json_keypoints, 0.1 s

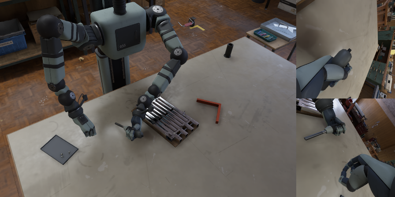R 429 -383 62, 2 -4 -100, 96 28 0, 0, tips 15 34 90, 16 44 91, 6 38 53, -9 36 48. L 540 -253 72, 31 -93 21, -45 5 89, 0, tips 31 -55 85, 16 -28 62, 4 -27 61, -7 -24 57. Base. Camera 1101 -506 939, -59 38 -71, 54 84 1
{"right": {"points": [427.6, -378.5, 182.0, 419.8, -385.6, 62.0, 439.0, -379.9, 62.1], "thumb": [15.1, 33.5, 90.3], "index": [16.3, 44.2, 91.3], "middle": [5.6, 38.0, 53.2], "ring": [-8.6, 35.7, 47.8]}, "left": {"points": [503.0, -141.3, 46.8, 535.4, -252.3, 80.7, 544.5, -253.2, 62.9], "thumb": [30.7, -55.0, 85.2], "index": [16.2, -28.1, 62.0], "middle": [4.0, -27.1, 61.2], "ring": [-7.3, -24.1, 57.3]}, "base": [0.0, 0.0, 0.000]}

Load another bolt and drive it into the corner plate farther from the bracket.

{"right": {"points": [423.6, -358.8, 177.8, 418.2, -368.0, 57.9, 435.3, -357.6, 58.0], "thumb": [15.3, 37.4, 88.4], "index": [16.5, 41.1, 89.5], "middle": [5.6, 38.1, 53.2], "ring": [-8.6, 35.7, 47.7]}, "left": {"points": [503.0, -141.1, 47.9, 535.4, -252.2, 81.2, 544.5, -253.1, 63.4], "thumb": [28.5, -61.0, 81.4], "index": [17.3, -37.1, 44.0], "middle": [3.7, -37.1, 47.2], "ring": [-7.4, -35.0, 43.2]}}
